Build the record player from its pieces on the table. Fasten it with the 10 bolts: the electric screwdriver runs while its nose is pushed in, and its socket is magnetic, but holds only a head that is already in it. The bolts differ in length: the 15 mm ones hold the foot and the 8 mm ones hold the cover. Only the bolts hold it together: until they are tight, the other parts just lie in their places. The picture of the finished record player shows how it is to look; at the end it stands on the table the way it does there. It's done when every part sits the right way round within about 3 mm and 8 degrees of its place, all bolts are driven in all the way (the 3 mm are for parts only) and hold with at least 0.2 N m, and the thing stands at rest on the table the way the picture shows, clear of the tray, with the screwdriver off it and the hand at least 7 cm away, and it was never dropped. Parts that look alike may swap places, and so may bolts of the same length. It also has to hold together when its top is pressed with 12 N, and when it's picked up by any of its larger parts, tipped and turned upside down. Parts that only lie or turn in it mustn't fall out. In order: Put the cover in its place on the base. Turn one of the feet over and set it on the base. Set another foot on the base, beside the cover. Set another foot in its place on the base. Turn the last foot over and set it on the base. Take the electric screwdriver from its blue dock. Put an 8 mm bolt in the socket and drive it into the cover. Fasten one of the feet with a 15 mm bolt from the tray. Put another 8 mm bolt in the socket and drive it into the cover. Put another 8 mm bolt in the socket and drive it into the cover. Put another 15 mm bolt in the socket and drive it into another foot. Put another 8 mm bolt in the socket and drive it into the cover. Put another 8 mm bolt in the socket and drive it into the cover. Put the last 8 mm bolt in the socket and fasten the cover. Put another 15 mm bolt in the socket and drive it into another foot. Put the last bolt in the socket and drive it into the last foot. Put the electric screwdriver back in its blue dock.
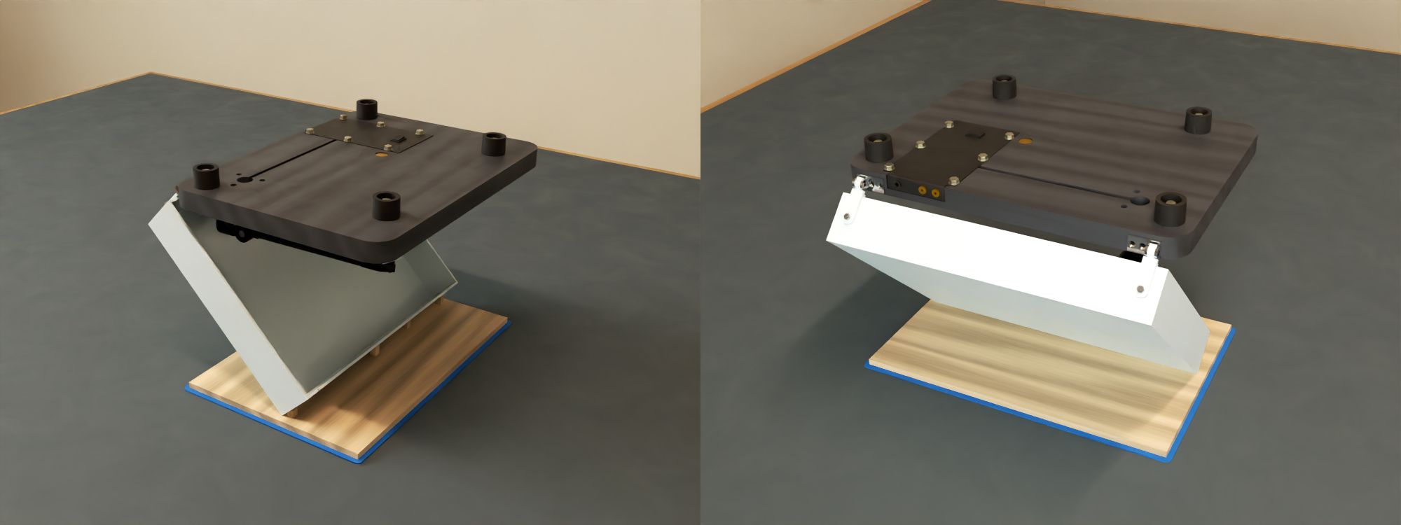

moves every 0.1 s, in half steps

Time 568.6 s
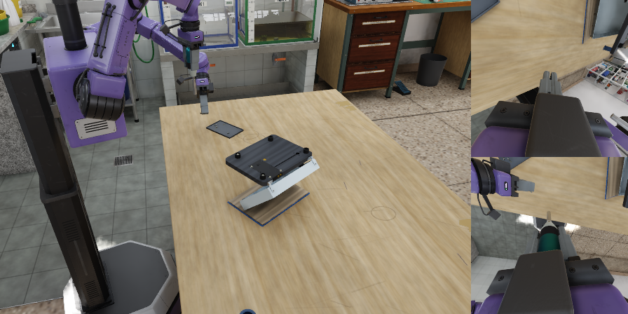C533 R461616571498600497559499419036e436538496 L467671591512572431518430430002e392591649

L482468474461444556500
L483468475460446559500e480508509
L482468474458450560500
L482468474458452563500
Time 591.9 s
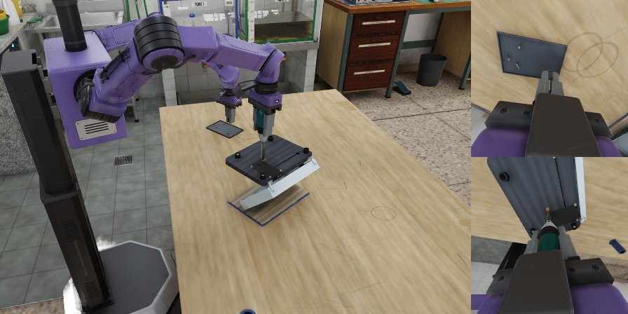C533 R520640494497600498559501419036e461558444 L493693615500600500574500433008e426590612

R501500504
R498500504
R494500502
hold
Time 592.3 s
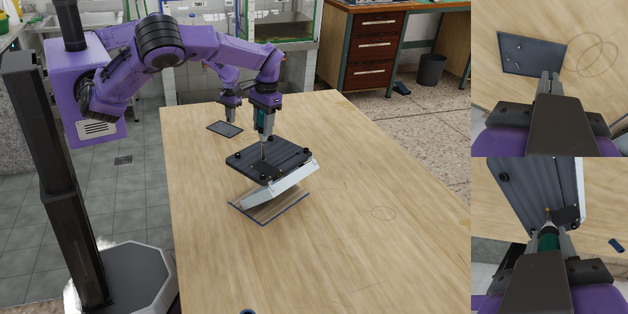C533 R520640494497600497559499419036e461557445 L493693615500600500574500433008e426590612

R498500497
hold
R501500497
hold
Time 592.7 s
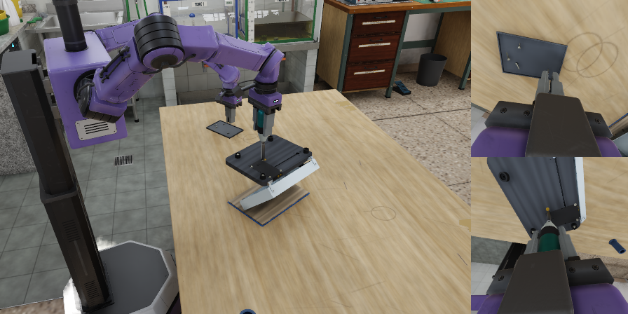C533 R520640494497600498559500419035e460557444 L493693615500600500574500433008e426590612

hold
hold
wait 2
Re468426602
hold
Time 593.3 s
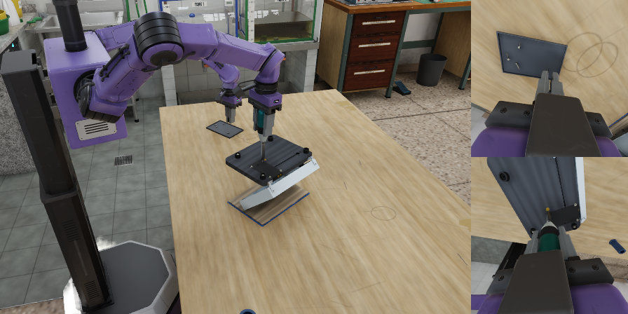C533 R520640494497600498559500419035e460556446 L493693615500600500574500433008e426590612

hold
hold
hold
hold
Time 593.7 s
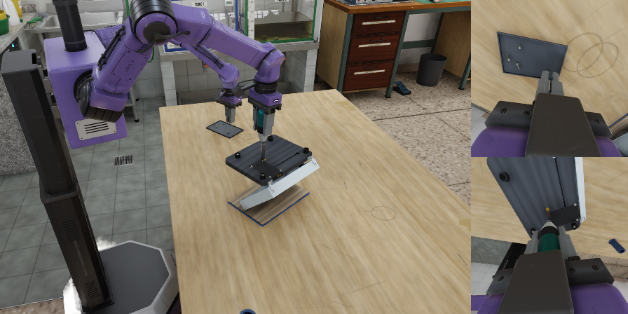C533 R520640494497600498559500419035e457548457 L493693615500600500574500433008e426590612

hold
hold
hold
hold
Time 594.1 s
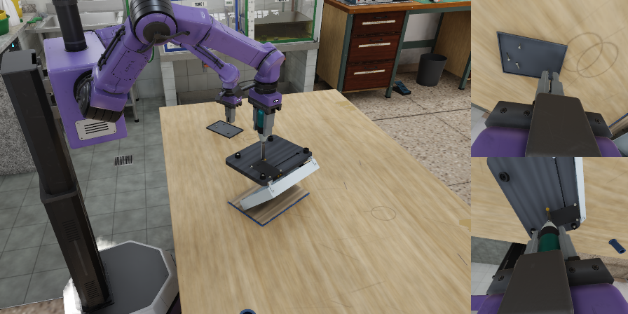C533 R520640494497600498559500419035e456548457 L492693615500600500574500433008e426590612

R499500498
R498500497
hold
R499500496
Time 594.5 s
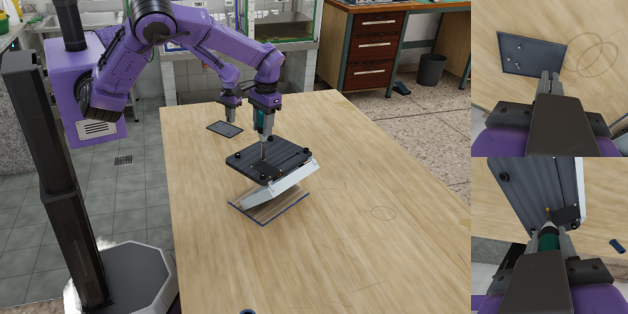C533 R520640494497600498559500419035e456548457 L493693615500600500574500433008e426590612

hold
R502500496
R502500499
hold
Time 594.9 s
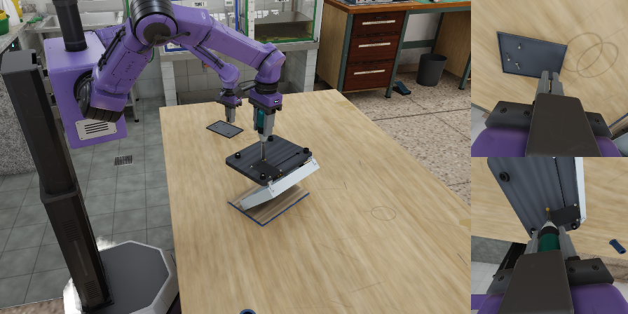C533 R520640494497600498559501419035e457548457 L493693615500600500574500433008e426590612

R498500501
R497500502
R496500501
R495500496
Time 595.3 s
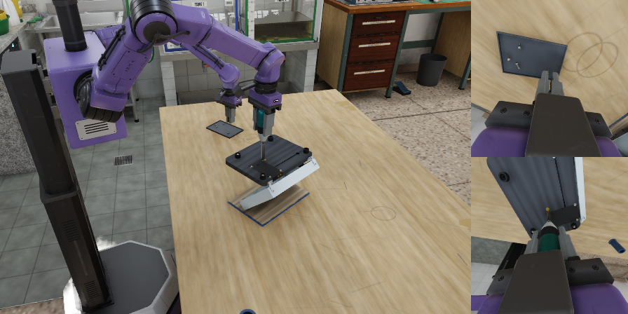C533 R520640494497600498559499419035e456548457 L493693615500600500574500433008e426590612

R497500495
R500500493
R501500494
R504500495
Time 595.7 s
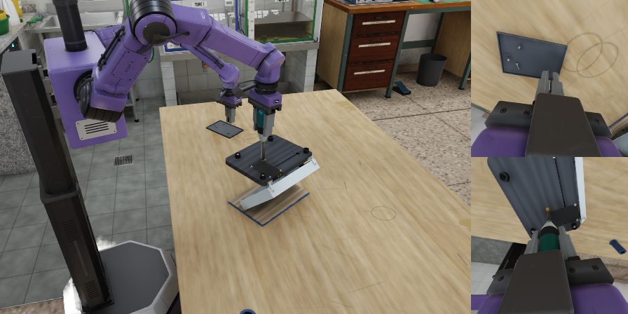C533 R520640494497600499559501419035e456548456 L493693615500600500574500433008e426590612

R504500499
R502500503
R499500503
R498502501
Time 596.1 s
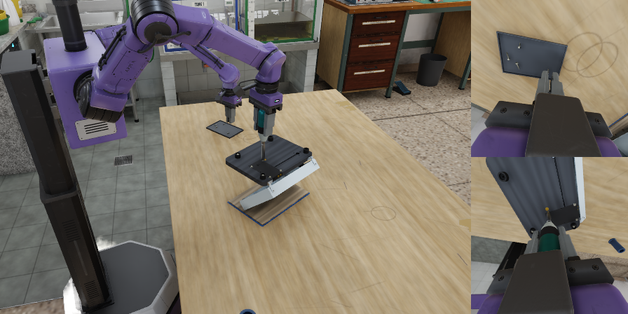C533 R520639494497600497559500419035e457548458 L493693615500600500574500433008e426590612

hold
R499502498
hold
hold
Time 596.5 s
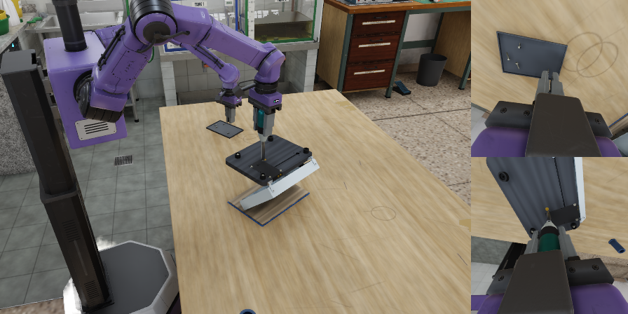C533 R520639494497600498559500419035e456548457 L493693615500600500574500433008e426590612

hold
hold
Re481470578
hold
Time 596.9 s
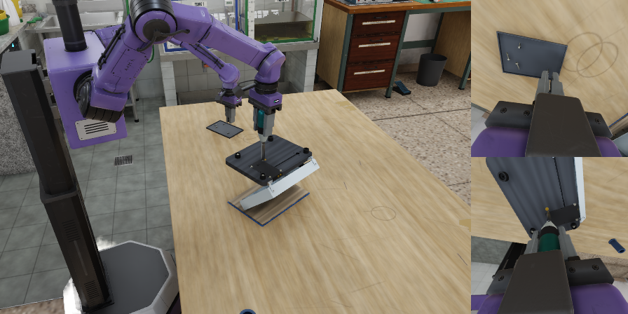C533 R520640493497600498559500419035e456547459 L493693615500600500574500433008e426590612

hold
hold
hold
hold
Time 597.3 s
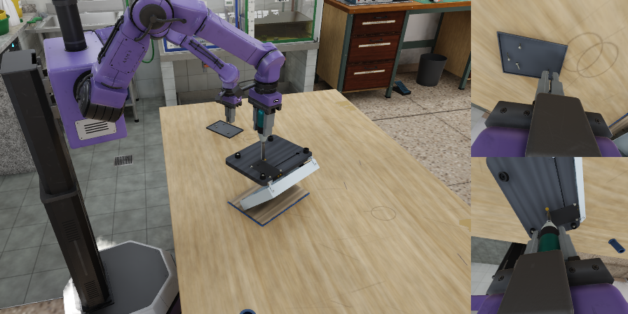C533 R520640494497600497559499419035e454544467 L492693615500600500574500433008e426590612

hold
hold
hold
R499500498
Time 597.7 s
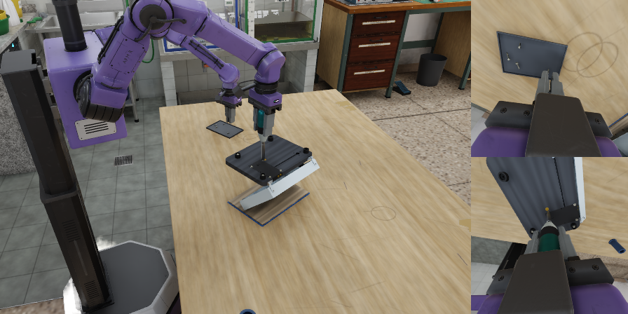C533 R520640493497600498559500419035e454544467 L492693615500600500574500433008e426590612

R499500498
hold
R501500497
R502500499
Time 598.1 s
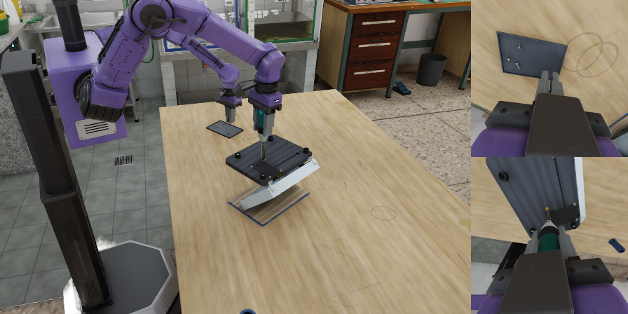C533 R520639493497600498559500419035e454544467 L492693615500600500574500433008e426590612

R503500501
R502500503
R499502503
R497500502
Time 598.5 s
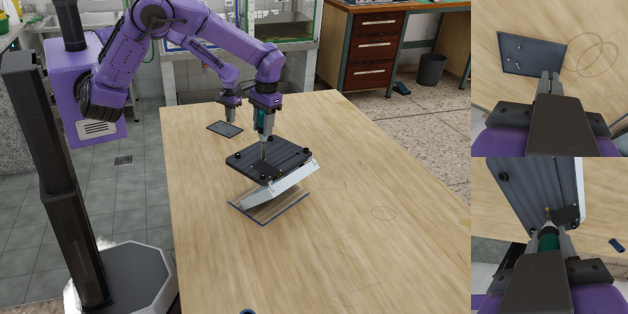C533 R520639494497600497558500419035e454544467 L493693615500600500574500433008e426590612

R497498499
R496498498
R498500497
R499500496
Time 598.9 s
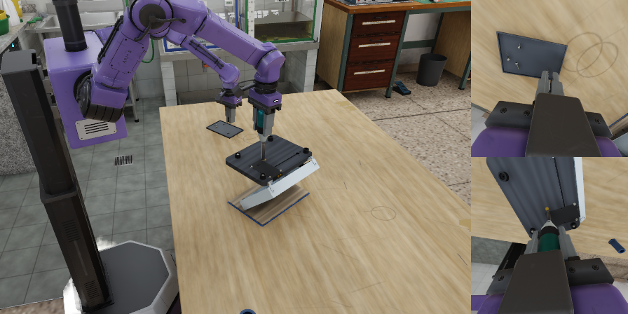C533 R520639493497600498558500419035e454544467 L493693615500600500574500433008e426590612

R503500498
R504500499
R505500504
R501500504
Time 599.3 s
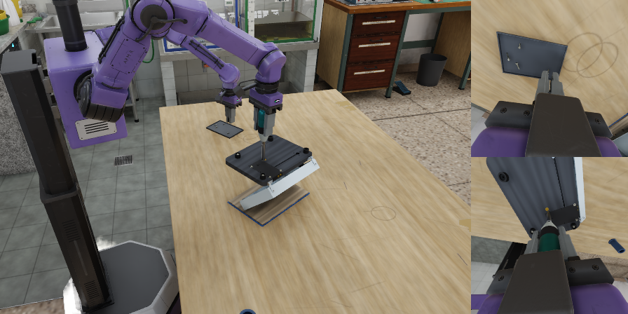C533 R520639494497600498559500419035e454544467 L493693615500600500574500433008e426590612

R498500504
R494502502
R494500499
R495502496
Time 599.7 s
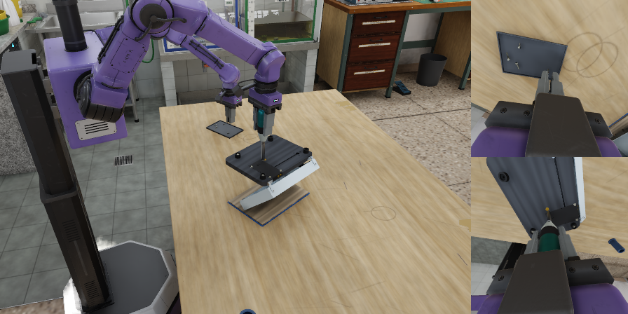C533 R520639494498600497559499419035e454544467 L493693615500600500574500433008e426590612

R497498492
R501500494
R504500495
R503500501
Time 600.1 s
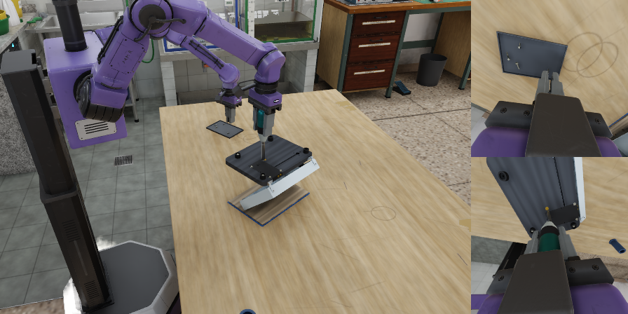C533 R520639493497600498559501419035e454544466 L492693615500600500574500433008e426590612

R501500502
hold
R498502501
R500500500
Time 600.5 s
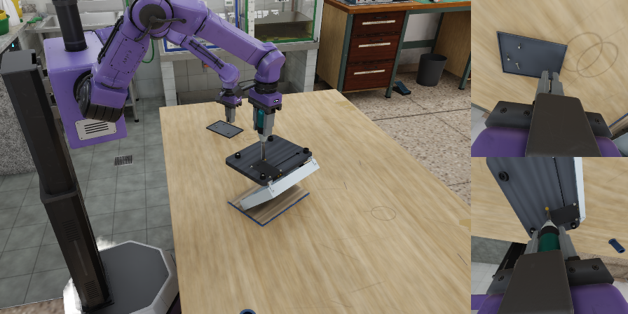C533 R520639493497600498558500419035e454544467 L492693615500600500574500433008e426590612

hold
R500500500
hold
Re490490546
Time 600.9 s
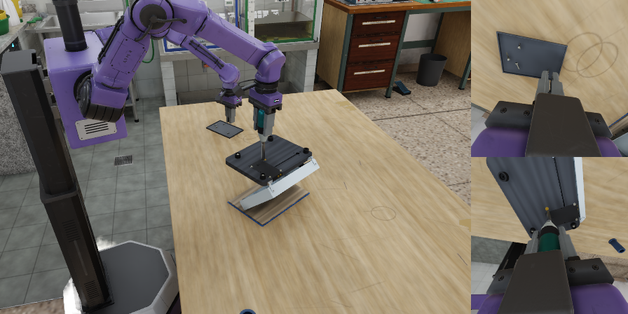C533 R520639493497600498559500419035e454544467 L493693615500600500574500433008e426590612

hold
hold
hold
R500502500
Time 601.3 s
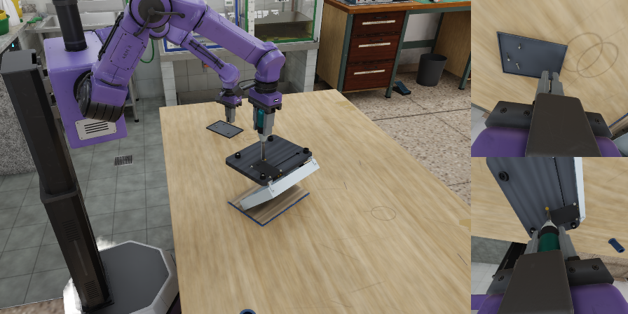C533 R520639494497600497559500419035e452543472 L493693615500600500574500433008e426590612

hold
hold
hold
R500500500
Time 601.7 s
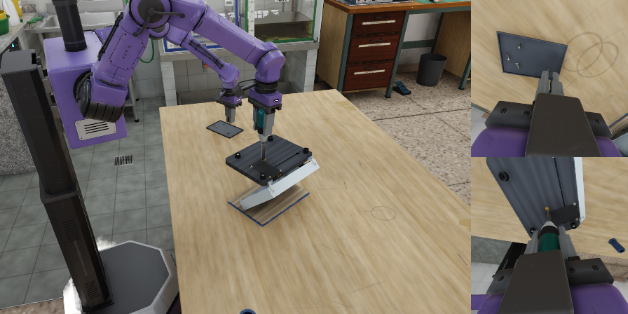C533 R520639493497600497559500419035e452543472 L492693615500600500574500433008e426590612

R502500499
hold
R500502500
R498502501
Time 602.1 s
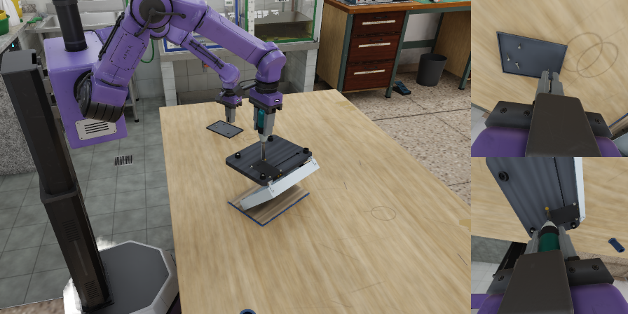C533 R520639493497600497559500419035e453543473 L493693615500600500574500433008e426590612

R497500502
R497500499
R496500498
R498500497
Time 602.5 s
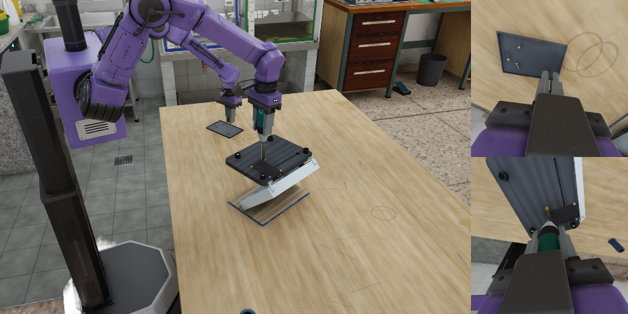C533 R520639493497600497559499419035e452543473 L493693615500600500574500433008e426590612

R499498496
R502500496
R504500499
R504500502
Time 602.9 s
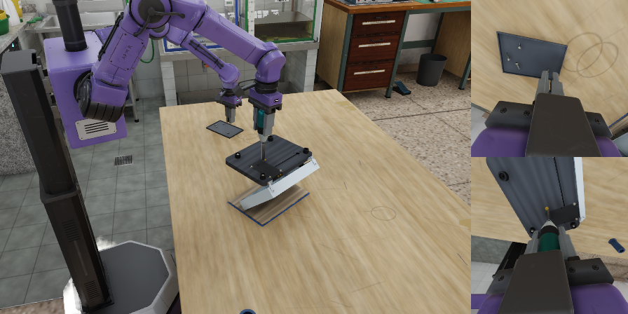C533 R520639493496600498559500419035e452543472 L493693615500600500574500433008e426590612

R502500503
R499500506
R495500503
R496500501
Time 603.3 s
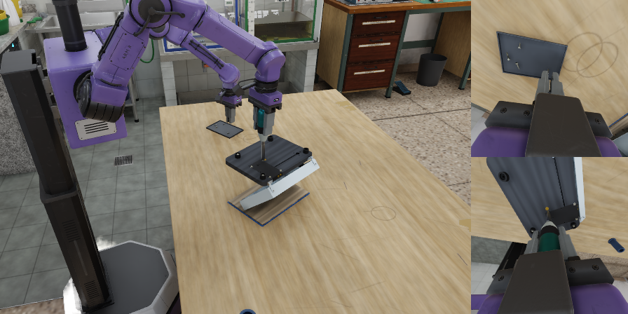C533 R520639494497600497558499419035e452543473 L493693615500600500574500433008e426590612

R495500496
R497500495
R501500494
R504502495
